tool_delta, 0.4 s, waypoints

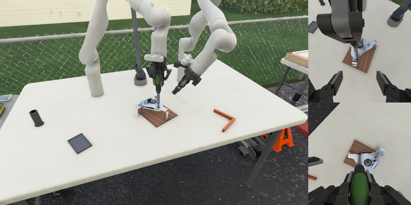R 21 446 822, 0 100 0, -92 0 38, 30. L 120 465 789, -49 84 25, 46 0 89, 76. Camera 679, 0 58 82, 100 0 0

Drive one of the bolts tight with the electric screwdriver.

R503501508500500500483 L500500500
